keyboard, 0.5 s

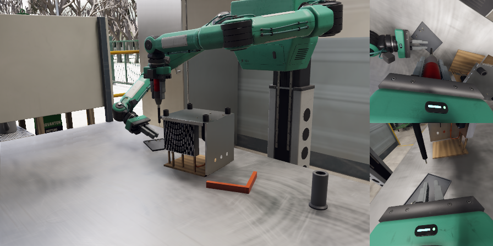R -144 388 1386, 76 42 -49, -54 0 -84, 15. L -116 215 1370, 0 100 0, 82 0 -58, 34. Camera 438, -1 24 97, 100 3 0

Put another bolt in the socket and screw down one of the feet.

R> d5 r15 s8 L> r58 w1 x10
